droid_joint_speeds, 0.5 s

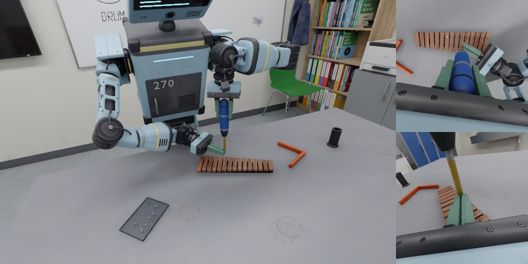R joints 76 15 -114 107 -42 -65 -76, 406 103 87, 76 63 -15, 64 -77 0, 2. L joints 109 32 -80 115 92 -99 48, 416 108 258, 0 0 -100, -57 -82 0, 34. Torso joints 449. Base. Camera 1058 -186 585, -84 25 -49, 32 95 -7

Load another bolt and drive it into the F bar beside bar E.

[0.00, 0.00, 0.00, 0.00, 0.00, 0.00, 0.00, 1.00, 0.02, 0.00, 0.02, 0.00, 0.02, -0.02, 0.00, 0.82, 0.000, 0.000, 0.000, 0.000]
